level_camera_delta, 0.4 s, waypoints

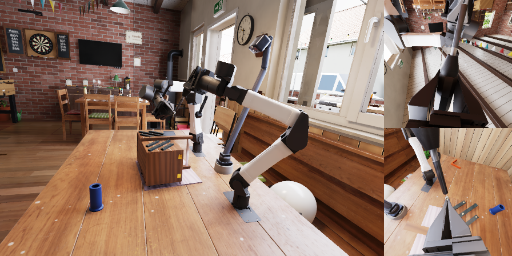R -75 163 917, 46 48 -75, -74 -26 -62, 1. L -15 41 898, -58 -17 79, -75 -27 -61, 34. Camera 483, 2 24 97, 100 -7 0

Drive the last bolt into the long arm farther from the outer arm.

R501498500499500499499 L495505502499500498489
